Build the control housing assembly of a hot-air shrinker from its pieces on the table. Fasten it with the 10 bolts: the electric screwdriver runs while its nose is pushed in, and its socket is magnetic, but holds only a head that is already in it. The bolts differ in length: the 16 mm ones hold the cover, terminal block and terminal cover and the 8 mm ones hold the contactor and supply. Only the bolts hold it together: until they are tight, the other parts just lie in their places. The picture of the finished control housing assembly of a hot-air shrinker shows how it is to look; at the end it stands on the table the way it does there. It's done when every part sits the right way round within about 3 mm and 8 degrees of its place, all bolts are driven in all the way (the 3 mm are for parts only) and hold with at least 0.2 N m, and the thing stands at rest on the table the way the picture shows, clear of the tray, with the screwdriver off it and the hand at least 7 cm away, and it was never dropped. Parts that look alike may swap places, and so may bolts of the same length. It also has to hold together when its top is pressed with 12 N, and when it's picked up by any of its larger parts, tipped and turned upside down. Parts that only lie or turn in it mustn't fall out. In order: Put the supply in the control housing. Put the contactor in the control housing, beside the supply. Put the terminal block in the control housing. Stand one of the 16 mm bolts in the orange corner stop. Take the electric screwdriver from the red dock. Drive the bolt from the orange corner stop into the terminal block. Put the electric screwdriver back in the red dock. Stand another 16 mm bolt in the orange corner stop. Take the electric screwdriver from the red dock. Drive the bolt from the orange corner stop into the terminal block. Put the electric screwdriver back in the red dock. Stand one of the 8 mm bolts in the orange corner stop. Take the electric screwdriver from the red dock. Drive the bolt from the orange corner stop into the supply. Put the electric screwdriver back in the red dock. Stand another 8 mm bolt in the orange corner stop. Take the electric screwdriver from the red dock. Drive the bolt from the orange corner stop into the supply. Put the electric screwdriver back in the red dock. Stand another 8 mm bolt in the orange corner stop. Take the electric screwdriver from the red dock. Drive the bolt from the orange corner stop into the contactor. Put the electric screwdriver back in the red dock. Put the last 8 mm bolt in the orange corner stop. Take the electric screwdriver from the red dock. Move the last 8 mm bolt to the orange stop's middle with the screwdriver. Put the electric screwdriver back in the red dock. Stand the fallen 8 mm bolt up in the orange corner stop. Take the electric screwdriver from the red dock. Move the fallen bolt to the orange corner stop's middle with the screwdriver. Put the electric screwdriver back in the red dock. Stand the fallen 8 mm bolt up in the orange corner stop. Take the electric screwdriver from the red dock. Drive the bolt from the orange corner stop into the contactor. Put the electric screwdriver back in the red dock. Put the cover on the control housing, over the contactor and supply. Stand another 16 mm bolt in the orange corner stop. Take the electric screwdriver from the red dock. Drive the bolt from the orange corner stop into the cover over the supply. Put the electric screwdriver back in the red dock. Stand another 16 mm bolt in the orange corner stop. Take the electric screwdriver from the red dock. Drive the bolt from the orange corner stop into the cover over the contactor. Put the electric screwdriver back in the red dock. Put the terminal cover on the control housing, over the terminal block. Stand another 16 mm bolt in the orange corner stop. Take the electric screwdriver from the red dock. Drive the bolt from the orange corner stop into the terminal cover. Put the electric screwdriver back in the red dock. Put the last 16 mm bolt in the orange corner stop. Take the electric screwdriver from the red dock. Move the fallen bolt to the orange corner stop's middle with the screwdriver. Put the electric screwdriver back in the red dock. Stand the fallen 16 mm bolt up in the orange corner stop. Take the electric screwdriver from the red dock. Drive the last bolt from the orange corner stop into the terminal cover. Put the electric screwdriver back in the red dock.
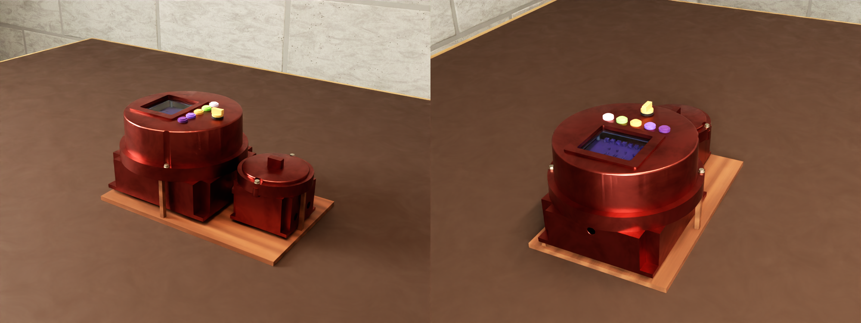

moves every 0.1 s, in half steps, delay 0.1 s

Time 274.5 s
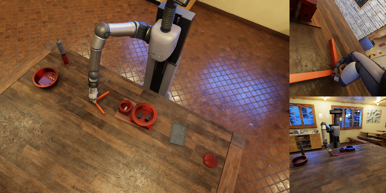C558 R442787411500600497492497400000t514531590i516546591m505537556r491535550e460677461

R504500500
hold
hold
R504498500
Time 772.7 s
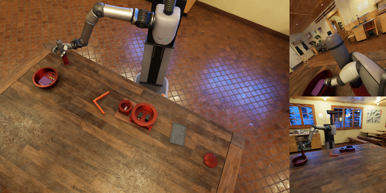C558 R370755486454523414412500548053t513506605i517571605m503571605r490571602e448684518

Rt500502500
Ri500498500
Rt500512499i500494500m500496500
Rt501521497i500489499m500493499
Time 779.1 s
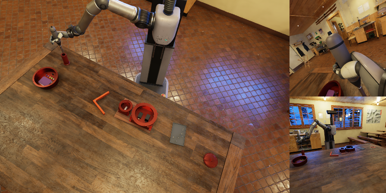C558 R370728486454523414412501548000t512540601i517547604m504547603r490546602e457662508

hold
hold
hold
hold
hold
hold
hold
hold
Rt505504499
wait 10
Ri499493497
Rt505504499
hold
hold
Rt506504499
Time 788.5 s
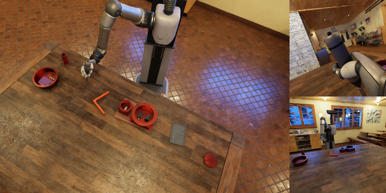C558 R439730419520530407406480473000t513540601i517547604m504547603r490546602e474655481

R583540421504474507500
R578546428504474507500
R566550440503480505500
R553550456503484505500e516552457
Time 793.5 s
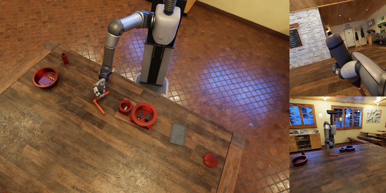C558 R459751400538533414416474453000t514539601i518546604m504547603r490546602e478674465

hold
hold
hold
hold
hold
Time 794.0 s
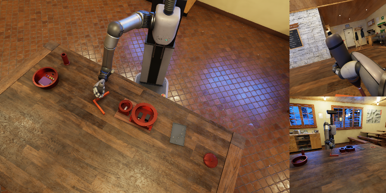C558 R458752400538533414416474453000t514539601i518546604m504547603r490546602e477676465

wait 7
Rt505505498
hold
hold
hold
Ri499493497
hold
R501496502
R501498502
R499500503
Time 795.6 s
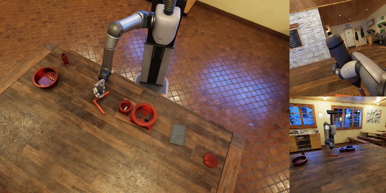C558 R458752400538533414416474453000t514539601i517546604m504547603r490546602e477676465

Rt504505499
R500500504
R500500504
Rt504506498i500494498
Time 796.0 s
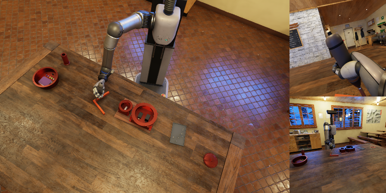C558 R457753400538533414416474453000t514539602i517546604m504547603r490546602e477677465

R501500502
R503500501
R503500501
R504500502i499493497
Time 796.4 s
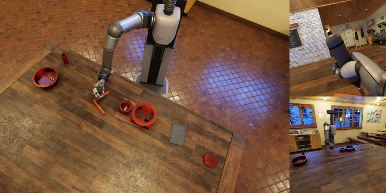C558 R457754400538533414416474453000t514539602i518547604m504547603r490546602e476678465

R504502502
hold
R501496502
hold
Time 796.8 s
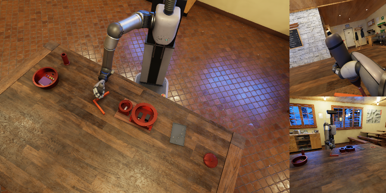C558 R458754400538533414416474453000t514539602i518546604m504547603r490546602e477678465

hold
hold
hold
R501496502
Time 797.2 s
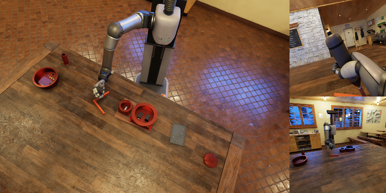C558 R457754400538533414416474453000t514539602i518546604m504547603r490546602e477678465

hold
hold
R500498500501500502500i499494498
R499496498502502499500
R492496498500508496500
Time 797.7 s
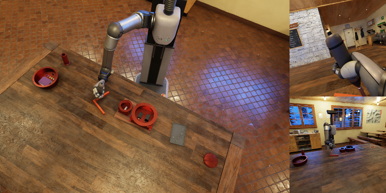C558 R457754400538533414416474453000t514539602i518547604m504547603r490546602e477678465

R483492499496516490500
R472490501492526484500
R468490501492532479500
R465490501492536476500
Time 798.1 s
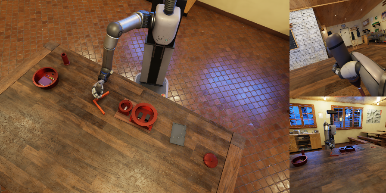C558 R454753400532530410411478461000t514539602i517547604m504547603r490546602e475678466

R465492501494536478500
R466494502494534478500
R471494502495532480500
R475494501498526482500
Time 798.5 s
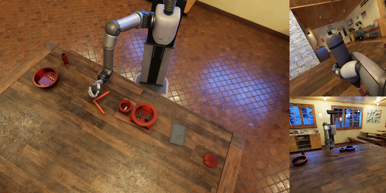C558 R447752400515522404402490482000t514539602i517547604m504547603r490546602e473677468

R482496502500520488500t503505498
R491496501500512493500
hold
R501496502
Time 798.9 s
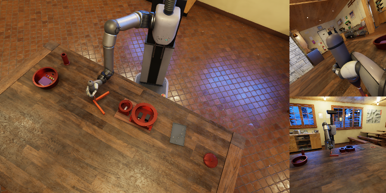C558 R443751400504520402400499496000t514539601i517547604m504547603r490546602e472677469

hold
hold
hold
hold
hold
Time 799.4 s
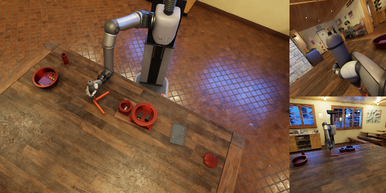C558 R443751400503520402400499496000t514539601i517547604m504547603r490546602e472677469

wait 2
R504494502
R504488502
R506480501
R504470500
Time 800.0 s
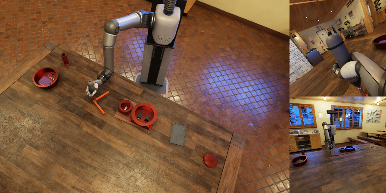C558 R443750400503520402400499496000t514539601i517547604m504547603r490546602e472676469

R507464500
R507462500
R507468500t503505498
hold
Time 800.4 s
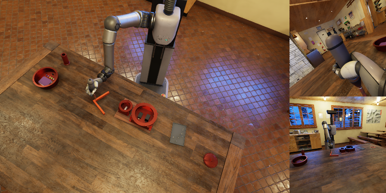C558 R443745399503519402400499496000t514539601i517547604m504547603r490546602e472672471

hold
hold
hold
hold
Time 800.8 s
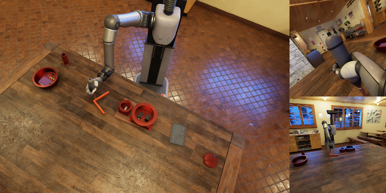C558 R444744399503520402400499496000t513540601i517547604m504547603r490546602e472670471

hold
Rt503504499
hold
hold
Rt503505498
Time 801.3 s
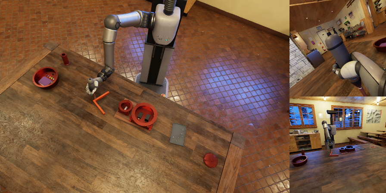C558 R444744399503519402400499496000t513539602i517547604m504547603r490546602e472670471

hold
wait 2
Rt503505499
hold
hold
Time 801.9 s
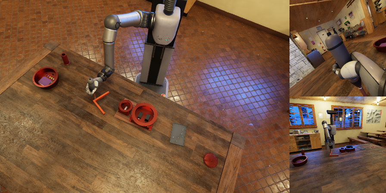C558 R444744399503519402400499496000t513539602i517547604m504547603r490546602e472670471

hold
Rt503506498
hold
hold
hold
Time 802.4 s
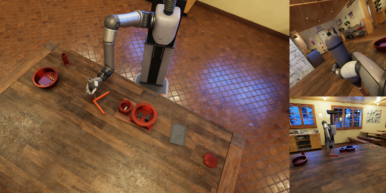C558 R444744399503519402400499496000t513539602i517547604m504547603r490546602e472670471

hold
hold
hold
hold
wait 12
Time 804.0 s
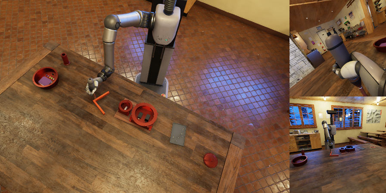C558 R444744399503519402400499496000t513539602i517547604m504547603r490546602e472670471

hold
hold
hold
hold
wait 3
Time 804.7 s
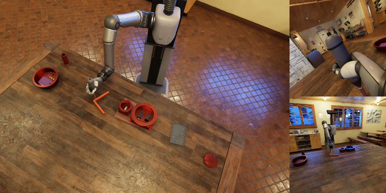C558 R444744399503519402400499496000t513539602i517547604m504547603r490546602e472670471

hold
hold
hold
hold
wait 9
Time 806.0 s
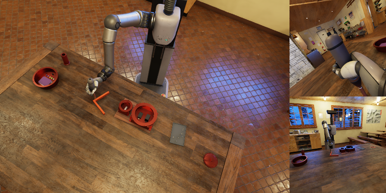C558 R444744399503519402400499496000t513539602i517547604m504547603r490546602e472670471

hold
hold
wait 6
Ri500494498
hold
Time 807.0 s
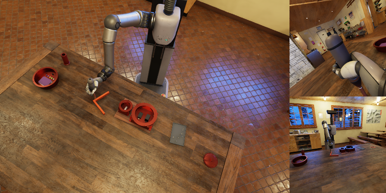C558 R444744399503519402400499496000t513539602i517547604m504547603r490546602e472670471

Rt502506498
hold
hold
Rt503506498
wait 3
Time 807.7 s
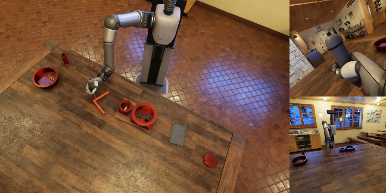C558 R444744399503519402400499496000t513539602i517547604m504547603r490546602e472670471

hold
hold
hold
hold
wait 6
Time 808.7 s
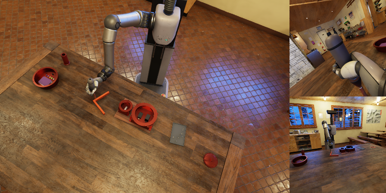C558 R444744399503519402400499496000t513539602i517547604m504547603r490546602e472670471

hold
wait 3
Rt504506498
hold
hold
